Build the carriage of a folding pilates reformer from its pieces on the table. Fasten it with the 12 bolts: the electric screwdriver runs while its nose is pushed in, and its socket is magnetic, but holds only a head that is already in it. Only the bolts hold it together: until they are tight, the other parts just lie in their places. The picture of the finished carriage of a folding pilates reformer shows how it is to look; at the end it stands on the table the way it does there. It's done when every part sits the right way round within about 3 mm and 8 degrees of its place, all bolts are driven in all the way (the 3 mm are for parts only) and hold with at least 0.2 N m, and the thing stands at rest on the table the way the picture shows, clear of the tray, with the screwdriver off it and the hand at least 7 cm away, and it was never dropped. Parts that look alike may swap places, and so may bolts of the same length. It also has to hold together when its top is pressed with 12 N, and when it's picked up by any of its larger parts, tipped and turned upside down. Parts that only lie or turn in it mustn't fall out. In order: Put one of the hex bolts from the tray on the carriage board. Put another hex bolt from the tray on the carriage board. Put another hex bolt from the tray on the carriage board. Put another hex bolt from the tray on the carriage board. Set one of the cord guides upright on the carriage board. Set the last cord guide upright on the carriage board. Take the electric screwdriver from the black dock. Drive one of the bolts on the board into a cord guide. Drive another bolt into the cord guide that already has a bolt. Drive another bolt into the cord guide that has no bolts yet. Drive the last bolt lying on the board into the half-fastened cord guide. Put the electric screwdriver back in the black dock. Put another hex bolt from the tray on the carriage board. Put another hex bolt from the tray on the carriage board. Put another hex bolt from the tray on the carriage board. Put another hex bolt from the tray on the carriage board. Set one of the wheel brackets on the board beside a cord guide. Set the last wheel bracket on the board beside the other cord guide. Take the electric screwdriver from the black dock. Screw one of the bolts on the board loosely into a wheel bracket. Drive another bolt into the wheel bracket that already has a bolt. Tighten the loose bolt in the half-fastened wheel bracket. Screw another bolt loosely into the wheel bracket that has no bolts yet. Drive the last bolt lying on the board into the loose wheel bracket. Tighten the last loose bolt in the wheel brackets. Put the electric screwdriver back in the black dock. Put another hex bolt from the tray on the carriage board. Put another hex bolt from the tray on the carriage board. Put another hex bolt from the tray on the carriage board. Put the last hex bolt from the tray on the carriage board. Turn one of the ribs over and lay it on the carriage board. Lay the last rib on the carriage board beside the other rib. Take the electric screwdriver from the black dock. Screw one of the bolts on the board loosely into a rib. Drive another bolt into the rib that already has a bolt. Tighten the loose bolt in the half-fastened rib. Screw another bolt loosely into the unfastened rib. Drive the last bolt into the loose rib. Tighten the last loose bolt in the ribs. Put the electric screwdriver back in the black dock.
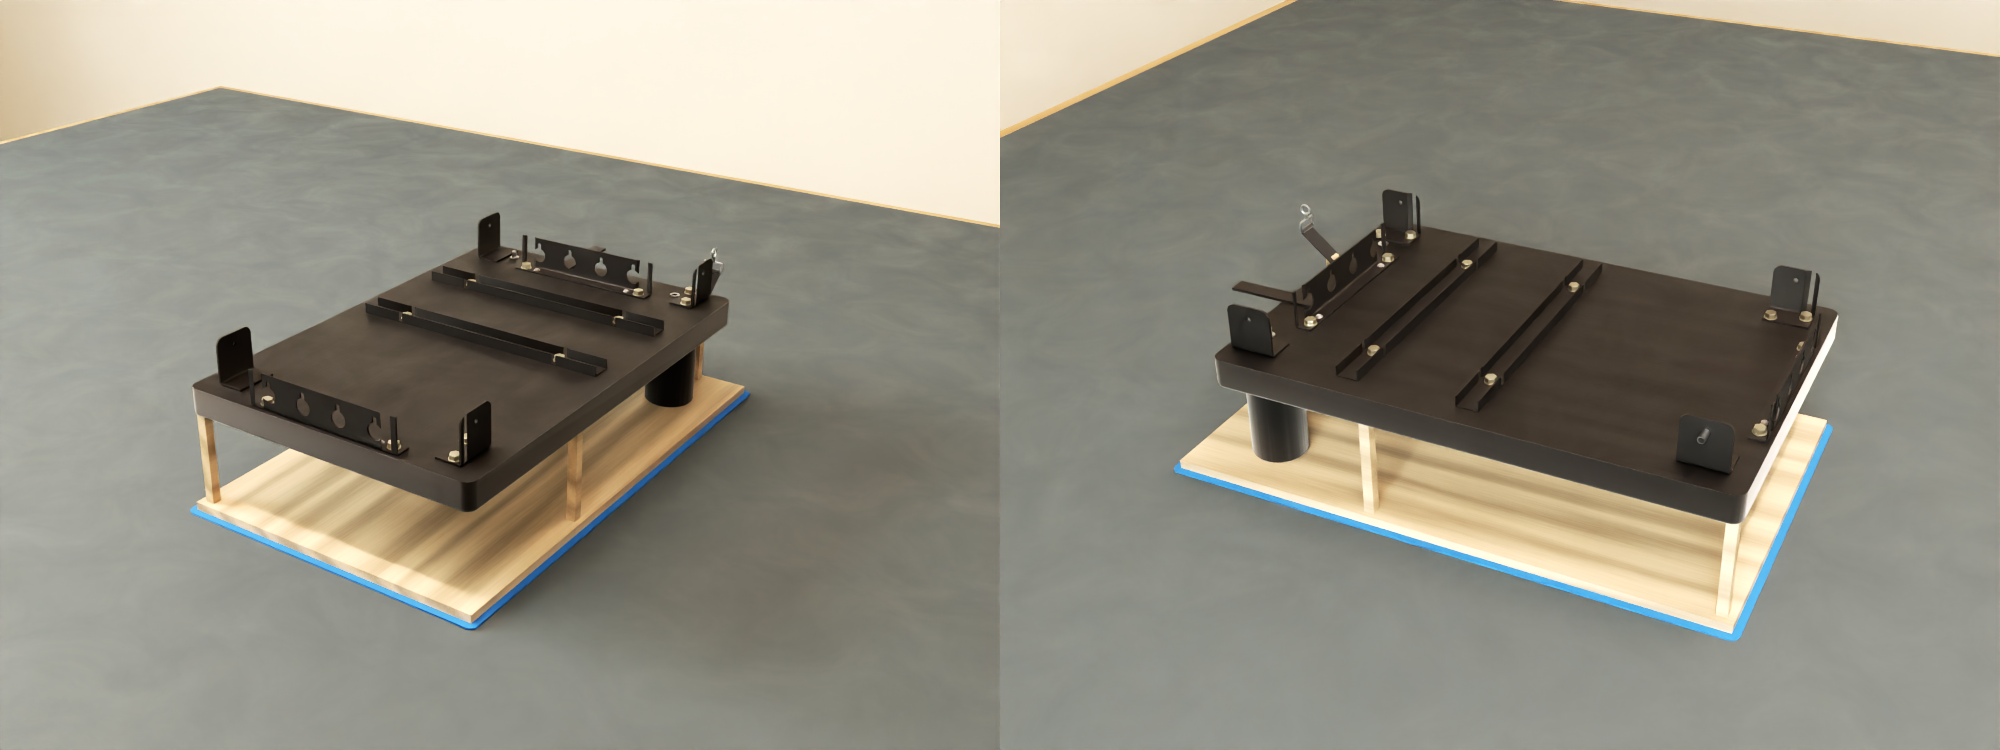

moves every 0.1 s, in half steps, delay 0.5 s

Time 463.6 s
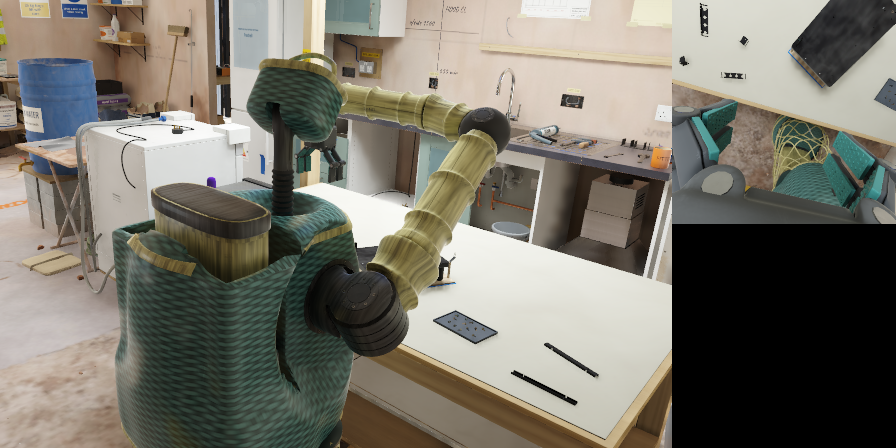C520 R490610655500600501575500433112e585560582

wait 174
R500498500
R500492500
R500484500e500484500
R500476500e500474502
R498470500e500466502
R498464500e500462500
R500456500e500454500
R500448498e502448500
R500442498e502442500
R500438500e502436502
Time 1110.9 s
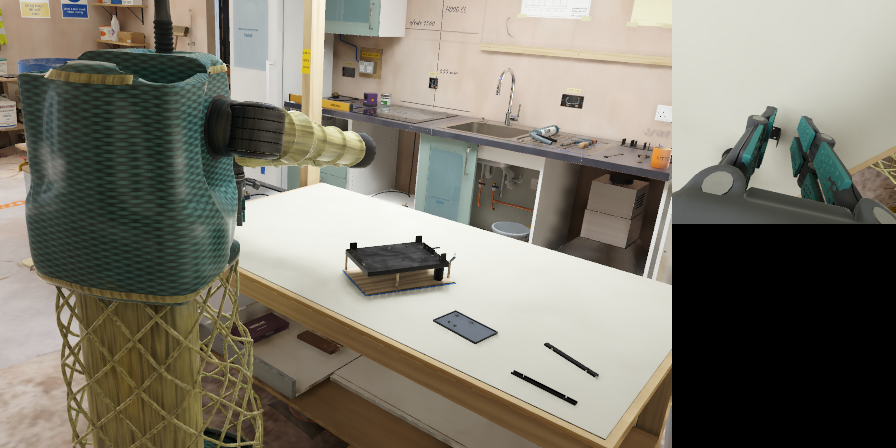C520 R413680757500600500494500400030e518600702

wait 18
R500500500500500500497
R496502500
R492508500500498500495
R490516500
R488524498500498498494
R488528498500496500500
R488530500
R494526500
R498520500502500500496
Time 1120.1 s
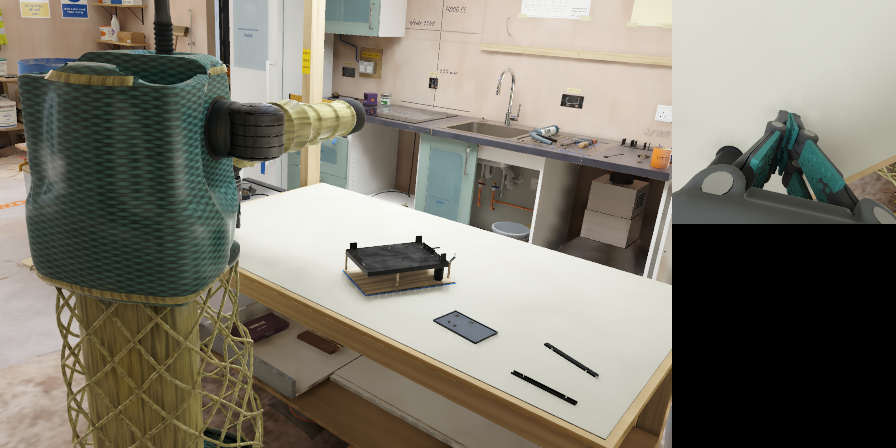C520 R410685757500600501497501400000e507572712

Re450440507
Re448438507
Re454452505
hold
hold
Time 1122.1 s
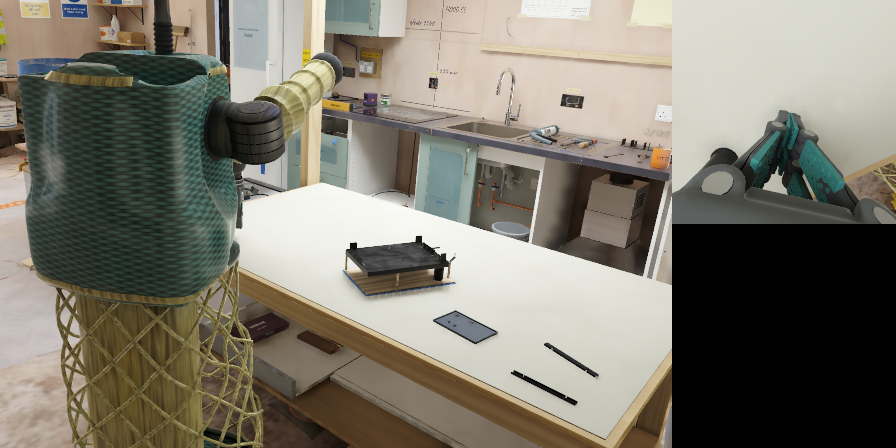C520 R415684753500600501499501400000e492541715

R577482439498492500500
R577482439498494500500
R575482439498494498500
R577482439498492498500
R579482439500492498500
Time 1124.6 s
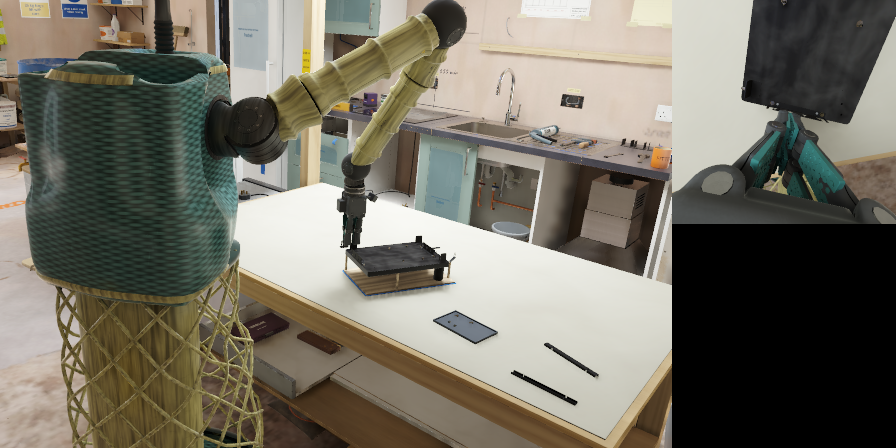C520 R520662668500600501532501405000e562501622

R520526488
R508522496
R504512498
R500504500
hold
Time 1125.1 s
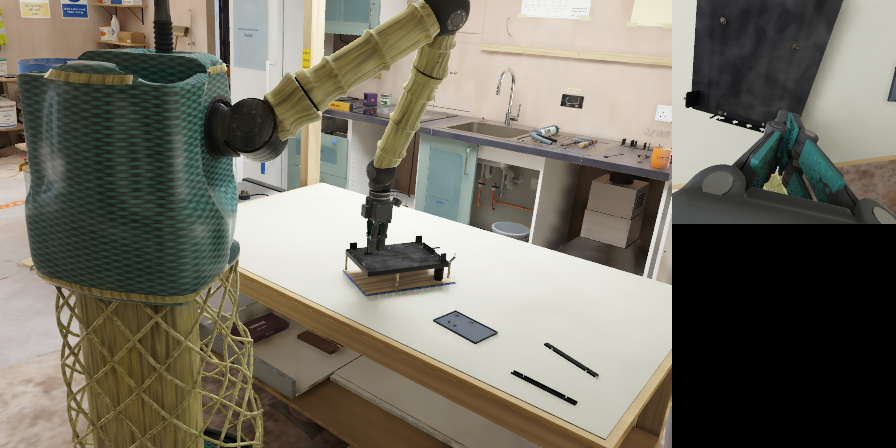C520 R535662655500600500537500407000e561495612

hold
hold
R500500500
hold
hold
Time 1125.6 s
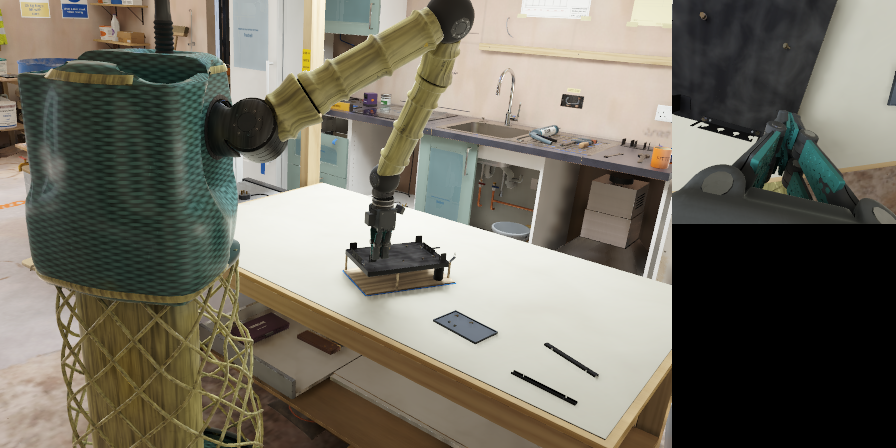C520 R536666654500600500537500407000e563499612

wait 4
R500502500
R500508500
R502514500
R504518498
R502516498e514522492
R500510500
hold
R498500500
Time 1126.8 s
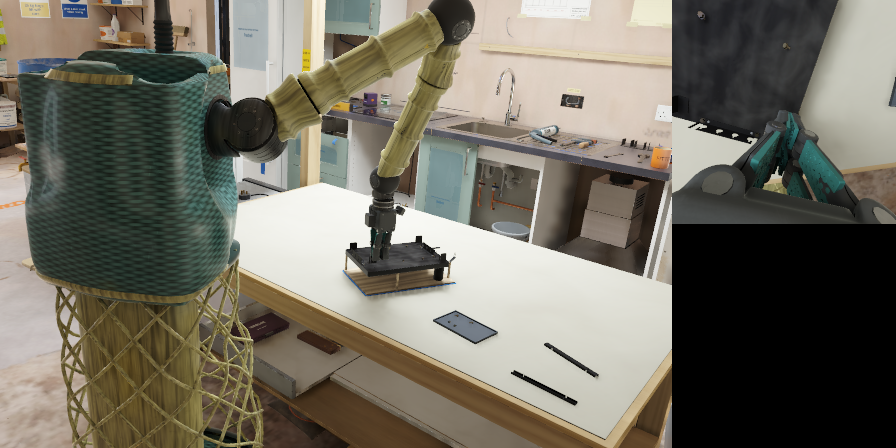C520 R537668654500600500537500407000e565501612

hold
hold
hold
hold
hold
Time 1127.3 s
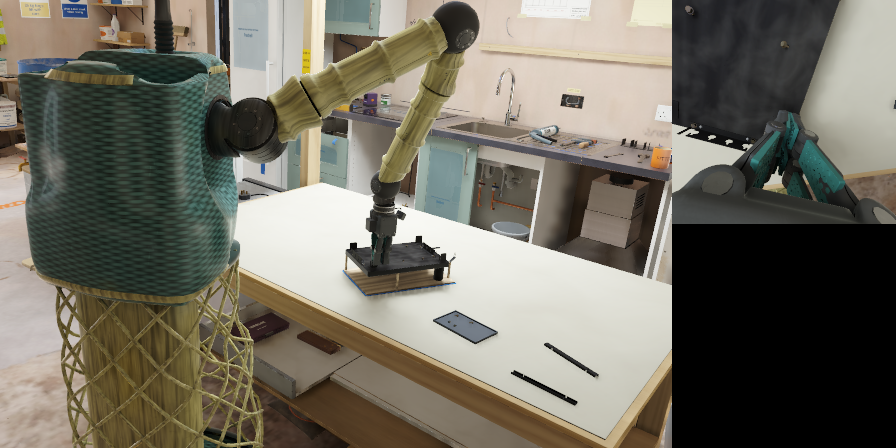C520 R537670654500600500537500407000e567504611

hold
R500500500
R502502500
R502504500
hold
R500502498
R500502498
R500504500
hold
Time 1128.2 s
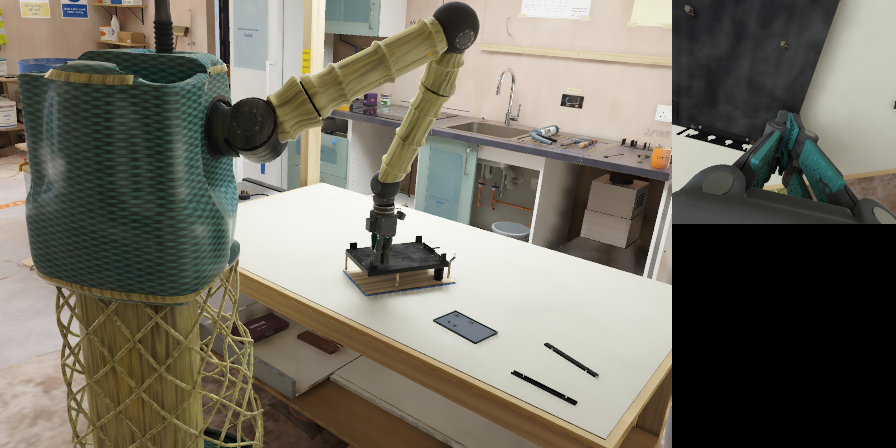C520 R537671654500600500537500407000e567505612

R500500500
hold
R498500500
hold
hold
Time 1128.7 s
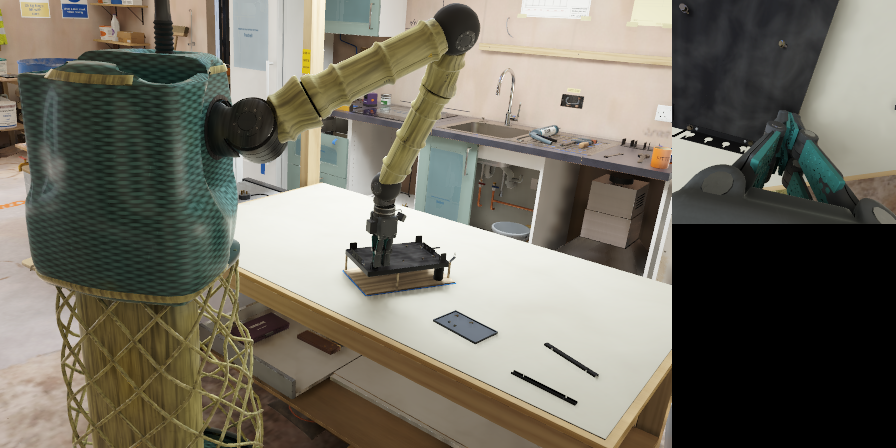C520 R538672654500600500537500407000e567505612

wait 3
R500500500500500500514
R500500500500500500504
hold
hold
R498498500
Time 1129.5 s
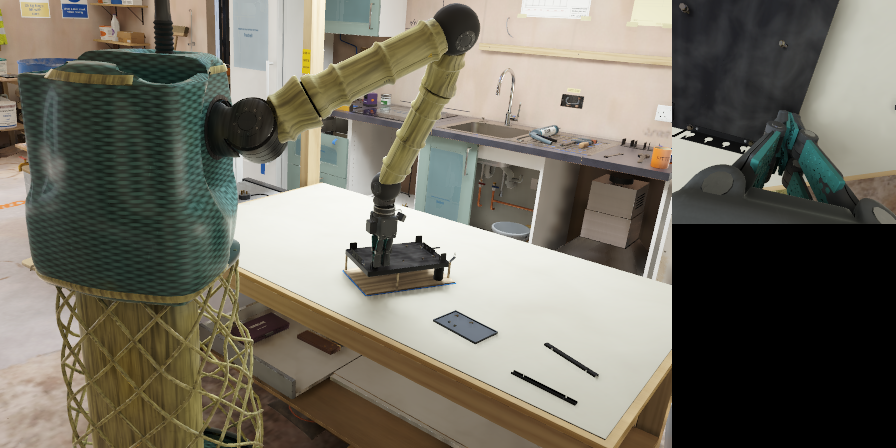C520 R538672654500600500537500407000e567505611

hold
hold
R500496500
R500490500500500498505
R498482500
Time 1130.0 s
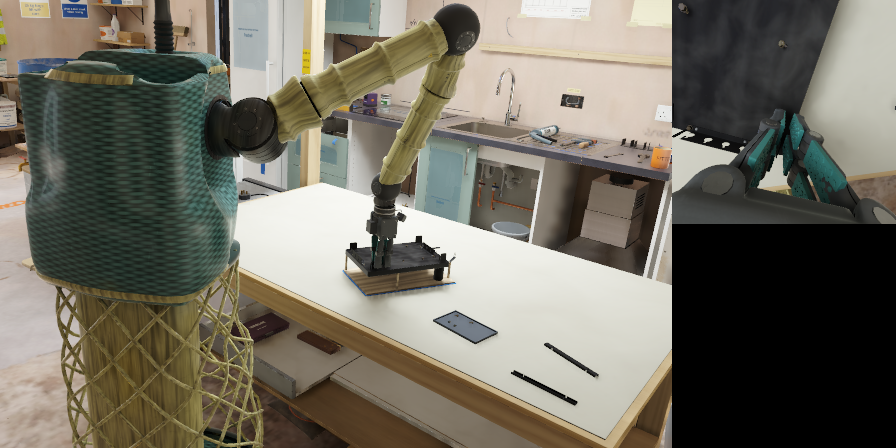C520 R538672654500600500537500407010e567505611

R496476500500500500503
R496472502
R498470502e478464506
R500476500
R500486498
R498494500
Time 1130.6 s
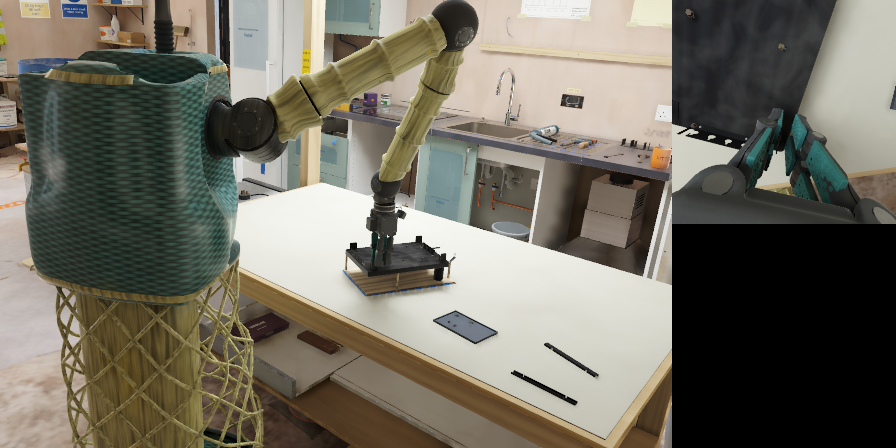C520 R538668654501600500537500407013e565501612

hold
R500498500
hold
hold
R498500500
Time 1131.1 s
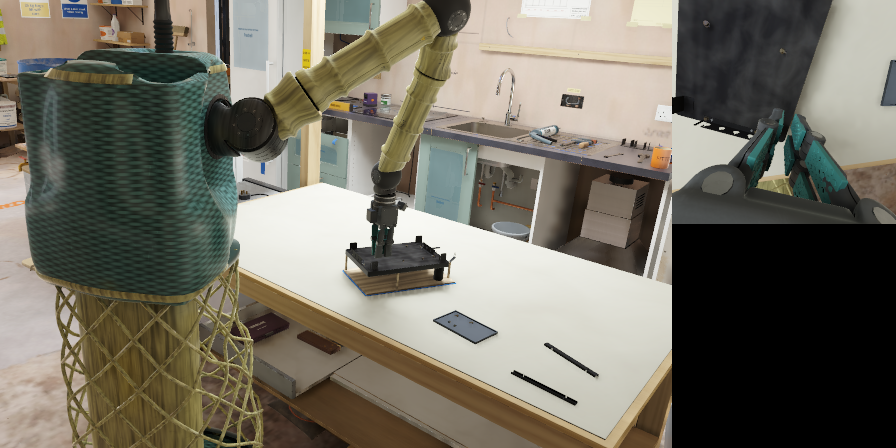C520 R537663654501600500537500407013e561495613

hold
hold
hold
hold
hold
hold
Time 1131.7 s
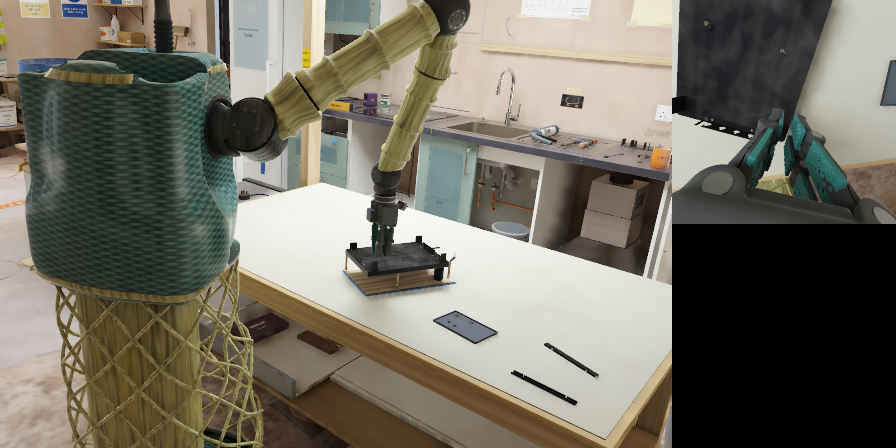C520 R537663654501600500537500407013e561494613

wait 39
R498500500500500500505
R494498504
R484496512500496500500
R468494524498492500500e498506518
R454494537498486500503
R441492547500482500500
R427488555502480500504
R421486559500478500500e483502564
R421484561500478500503
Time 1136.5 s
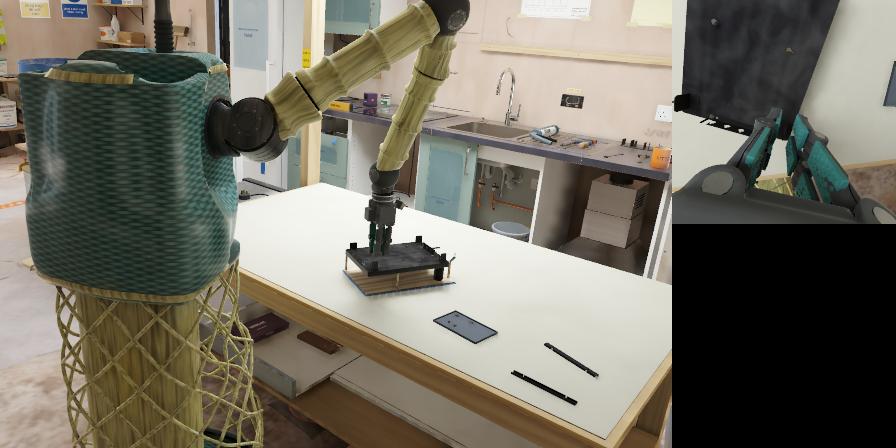C520 R534662657500600500540499408018e560495615

R421484561502478502500
R421486561502478502503
R421488559500478502500
R421486561500476502504
R421484561502476502500e451492571
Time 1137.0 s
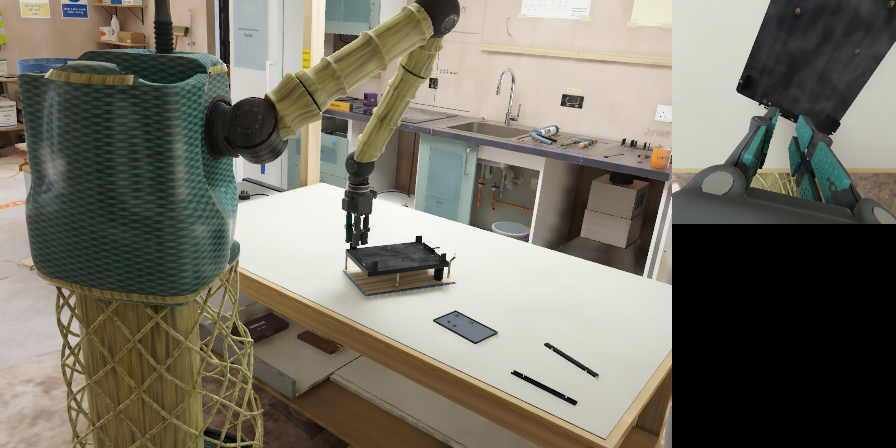C520 R515659672501600499557499418029e556496632

R421484559502478500503
R421486561500478500500
R421486565500478502503
R421484565502478502500
R421484561502478502503
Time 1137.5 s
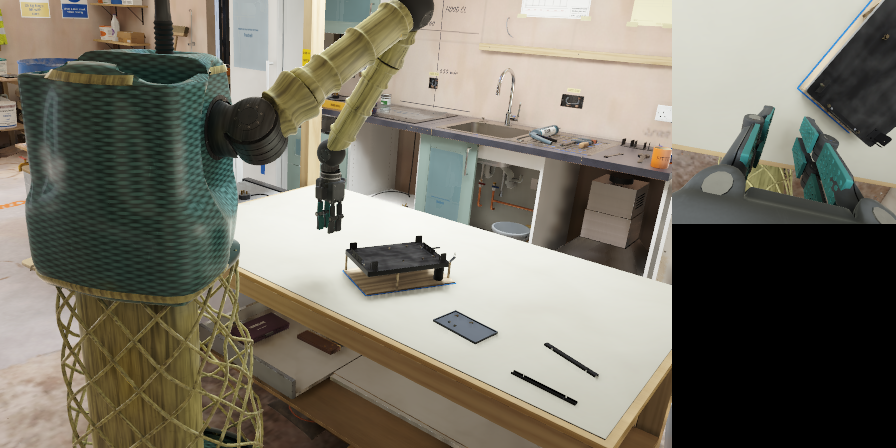C520 R493656689501600500573499432036e542493655

R423484561500478502500
R425486561500478502500
R425488561502478502500
R423486565502478502503
R423488563500478500500
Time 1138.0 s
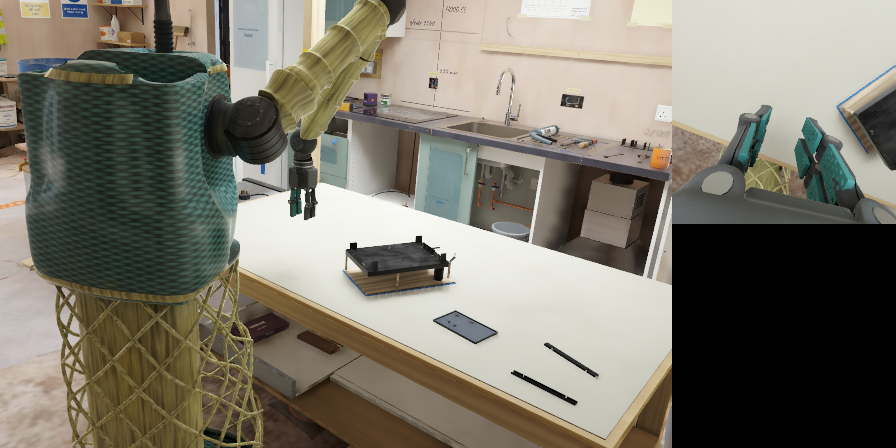C520 R472652706501600500586499449045e526493672

R421488561500478500500
R421490559502478502500e454518539
R419488559502476502500
R421486559500478502500
R423486563500478500503e456524539
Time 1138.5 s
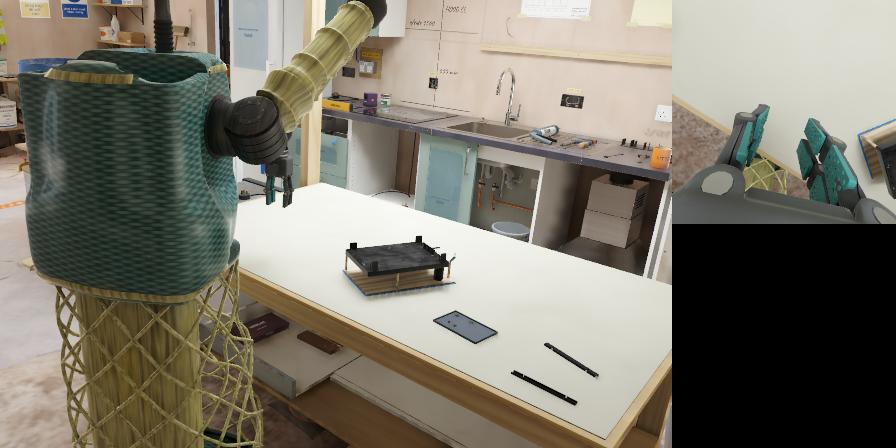C520 R451648724501600500595499468048e515497685

R423488561502478500500
R421490559502478502500
R423488559502478502500e452528535
R427488561500478500503
R425486563500478500500
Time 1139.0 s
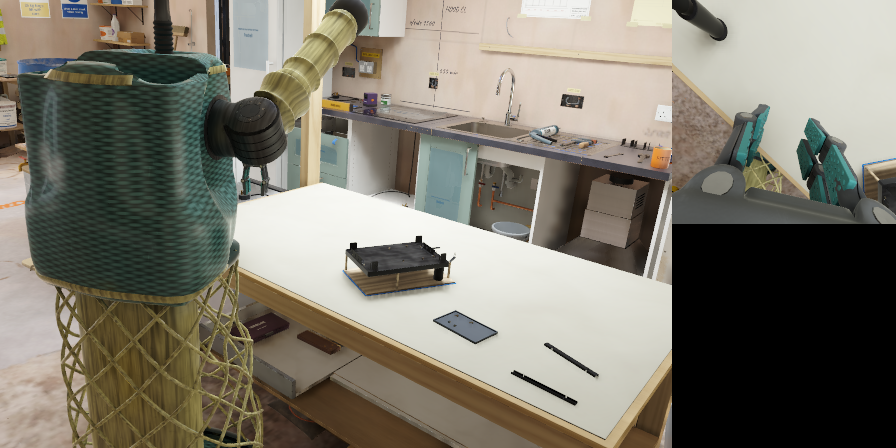C520 R429645741501600500599499489052e503503696

R423486563502478502500e446532531
R423486561502478502500
R423486557502478500500
R433492551502482500500
R447498543502486500504e454524519
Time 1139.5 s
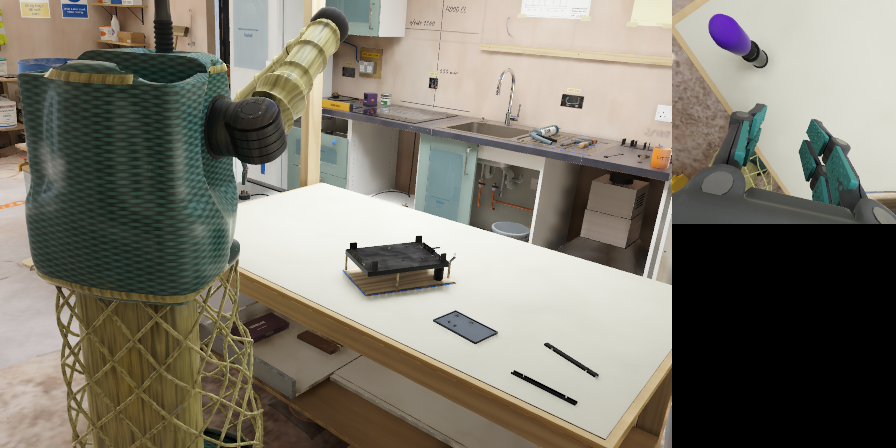C520 R408641758501600500599499511054e489512707

R466504526502490502500
R484506514
R496506506502498500500
R500502502500498500497
R500500498500500500500
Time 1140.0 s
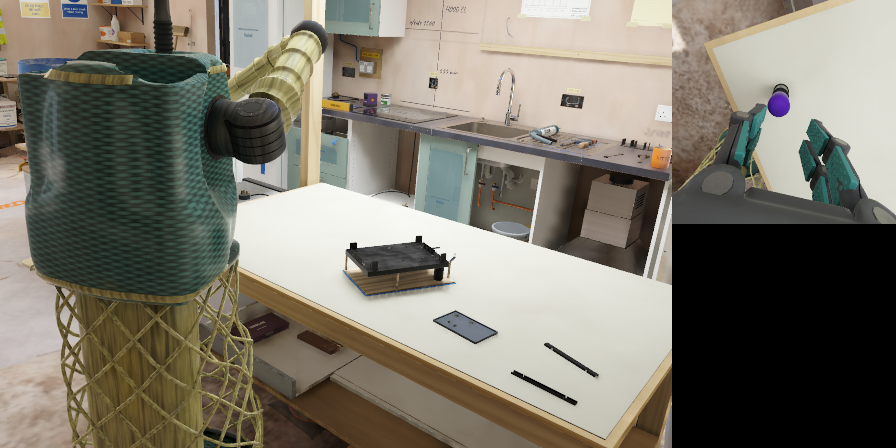C520 R389639773501600500596499529055e475521714

R500500498
hold
hold
hold
hold
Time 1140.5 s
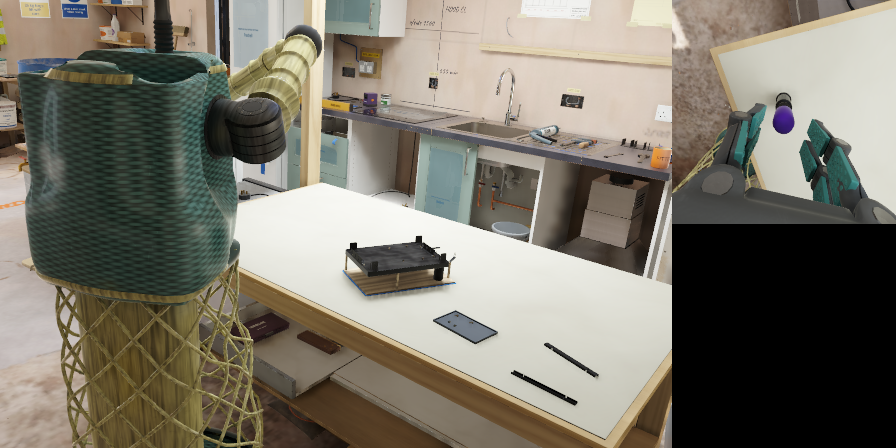C520 R387639775501600500595499531056e473523715

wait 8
R500502500
R500506500
R500512500500500500503
R500522498
R500532498500500500493
R500542500e490520508
R500546502500500500489
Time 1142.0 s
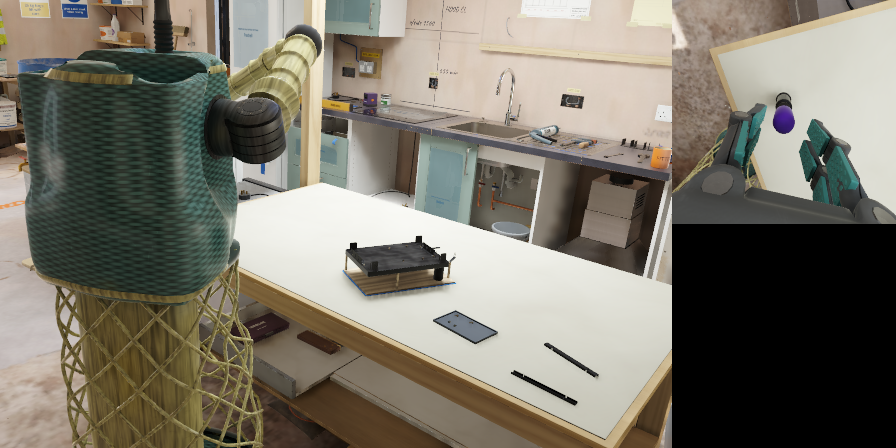C520 R387640775501600501595499531055e473523715

R500548500
R500546500500500500485
R500538500
R500528500
R500516500502500500500
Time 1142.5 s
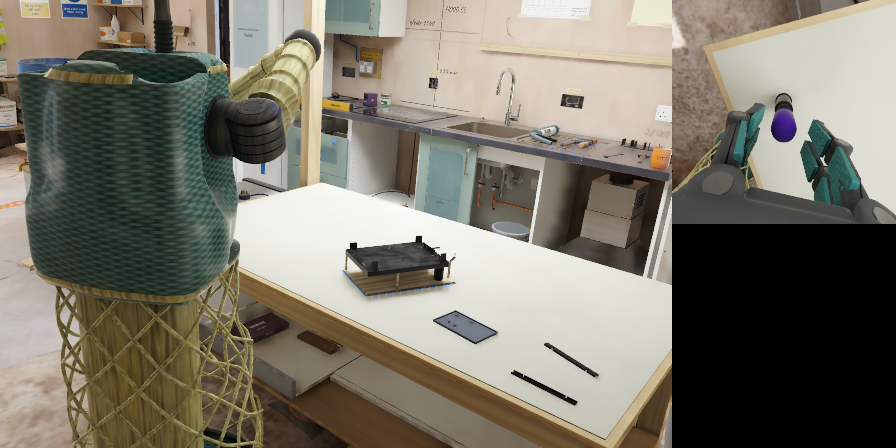C520 R387648775501600500595499531058e471529717

R500508498
hold
R500500500500500500503
R498500500500500500503
R498500500500500500495
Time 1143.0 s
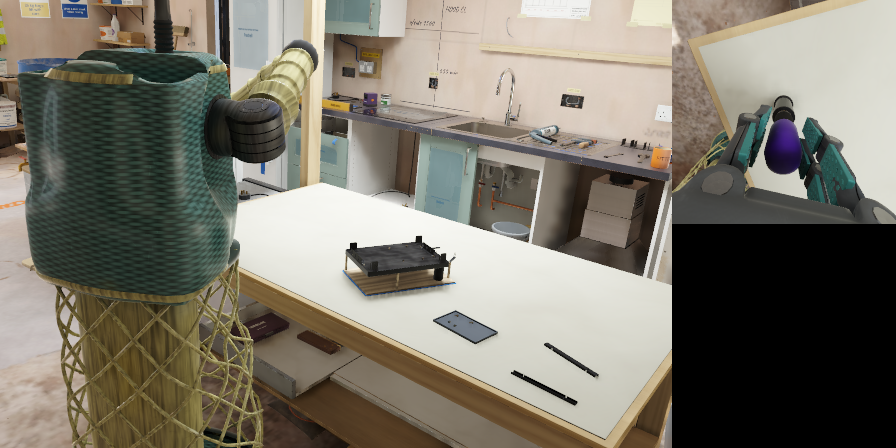C520 R387659775501600500595499531043e470535719

hold
hold
hold
hold
hold
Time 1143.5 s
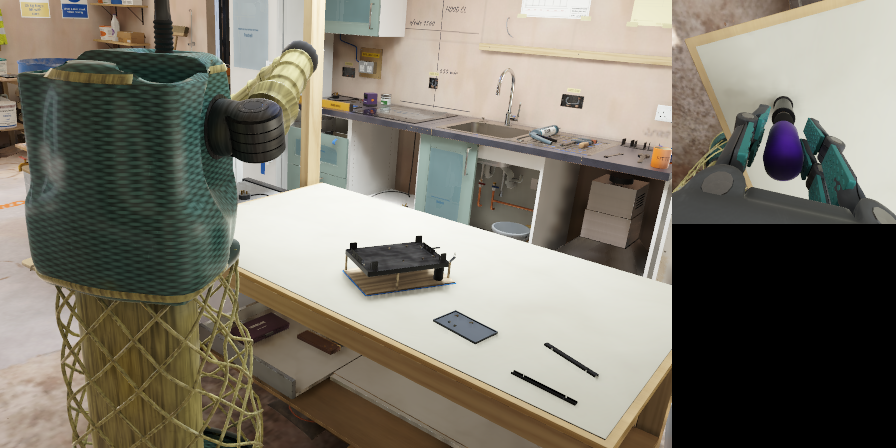C520 R387660775501600501595499531042e470535719

hold
hold
hold
R500498500500500500460
R500498500500500500460
R500500500500500500465
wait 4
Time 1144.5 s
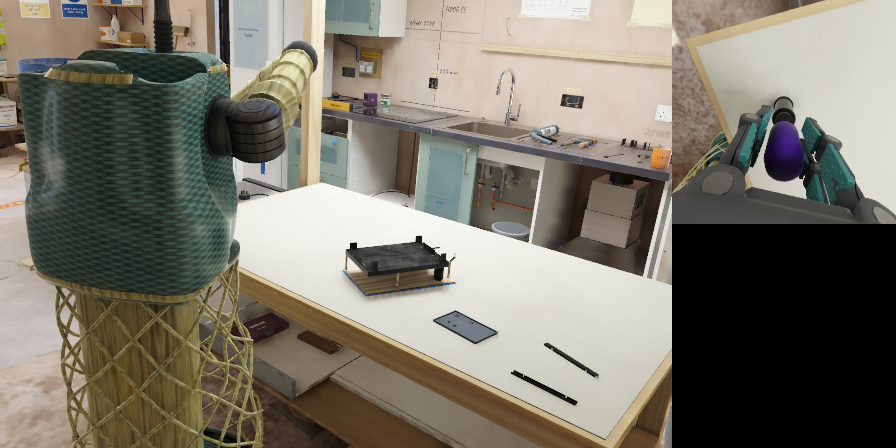C520 R387659775501600501595499531032e470535719

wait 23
R500496500
R500488498e500486496
R500470498
R500452500
R500438500
R498430498e508460486
R496424500
R496424500
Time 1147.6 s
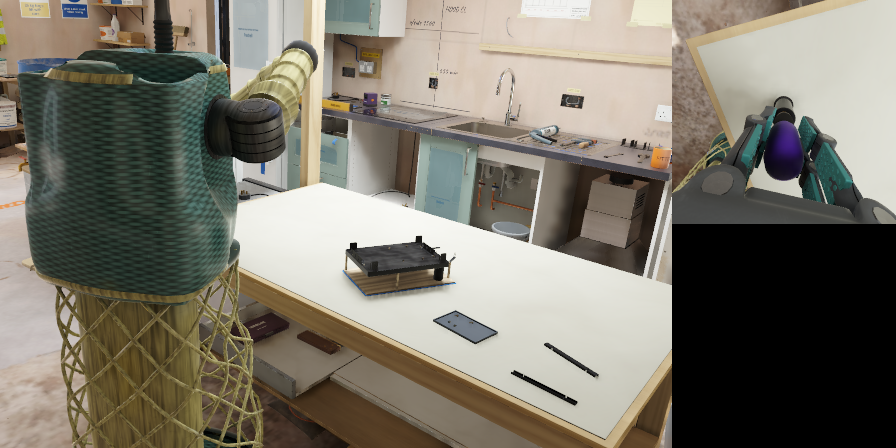C520 R387658775501600501595499531032e470533718

R506428498e514458484
R522442492498504500500
R542458485498508500500
R566478477498510498500
R584490473498512498500e560470471
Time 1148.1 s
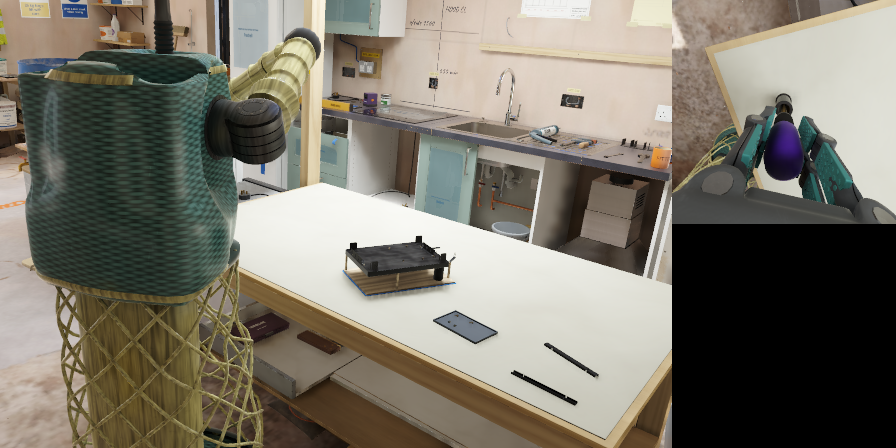C520 R386640775501600501595499531032e473522714

R592498469498516498500
R594500467498516498500
R596500465496516496500e568478467
R596502465496516496500
R594504465496516496500e562480463
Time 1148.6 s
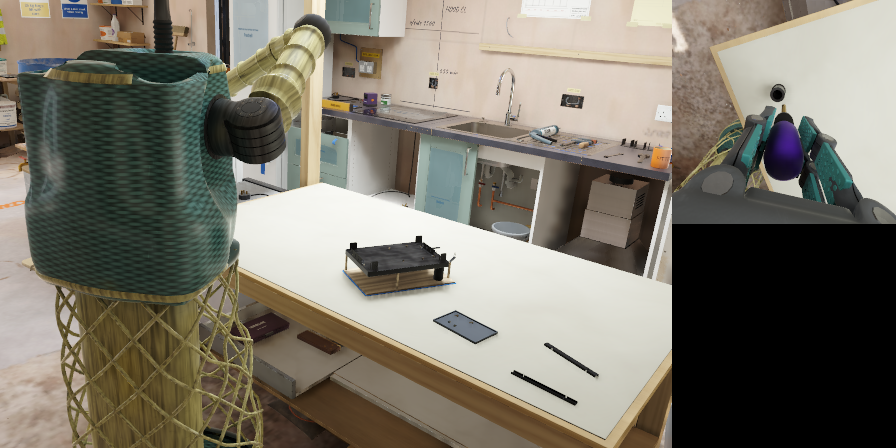C520 R398629771501600500597499525032e485513708

R596504463496516498500
R598500463498518498500e563482455
R598500463498518496500
R596500467496516496500
R592502467496516496500e557492455
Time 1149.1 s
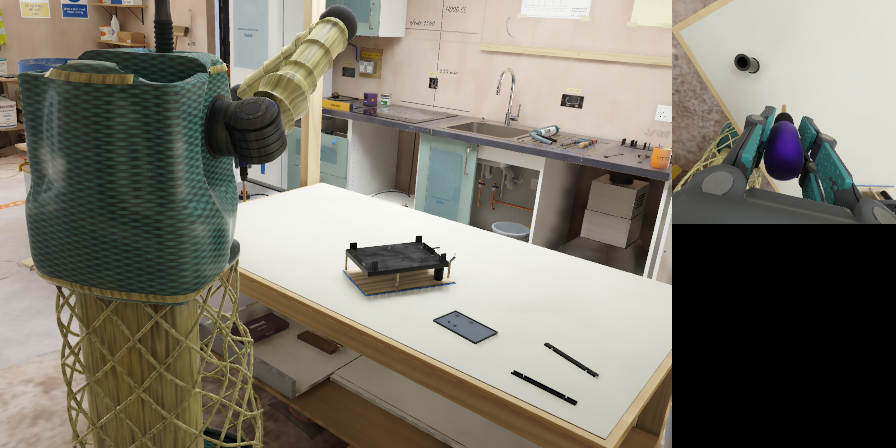C520 R424629761503600498599497510032e504507698

R596504465498516496500
R596502465498516496500e557492449
R596504465496516498500e553494451
R594504467496516498500
R592504467496516498500
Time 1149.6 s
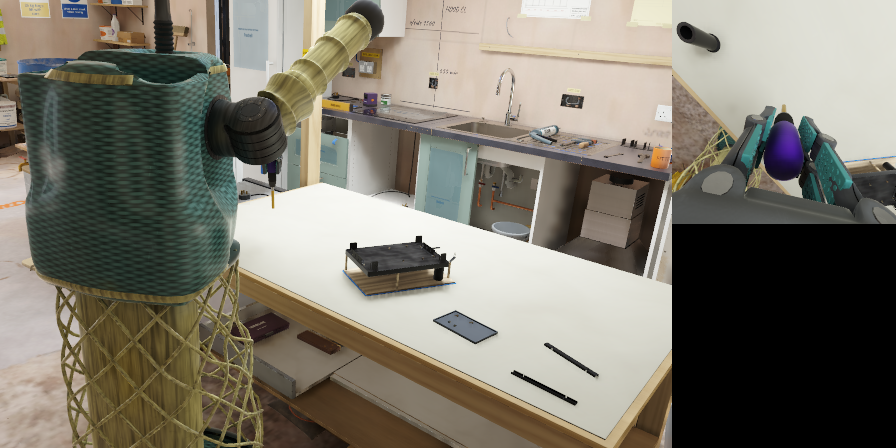C520 R450630751504600495600496494032e522504685

R594502467496516496500
R594498469496516496500e547502445
R596500469494516498500
R594504469494516498500e543508447
R594504471496516498500
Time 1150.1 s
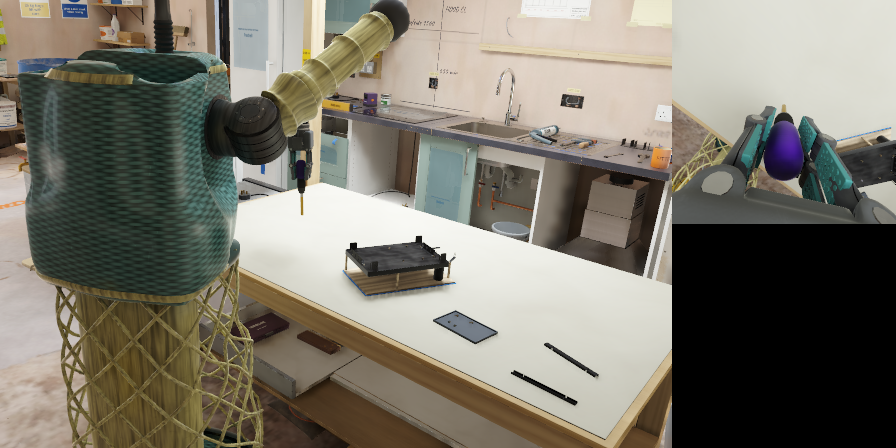C520 R477632741505600491598493479032e538503670

R594504471496514498500
R596502471496514498500
R596502471496516496500e531510452
R594504471494516496500
R596504471494516498500
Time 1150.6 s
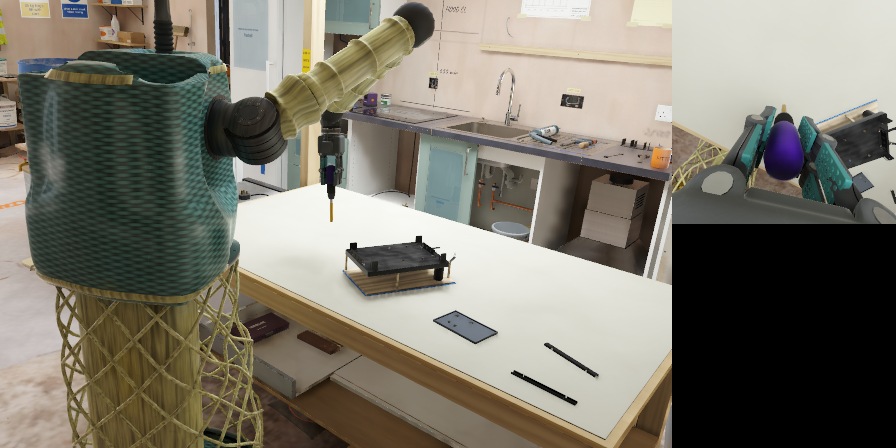C520 R503633732504599486593491464032e551506654

R598504471496516498500
R596502473496516496500e523512458
R594498475496514496500
R594496475496514496500
R584500475496514498500
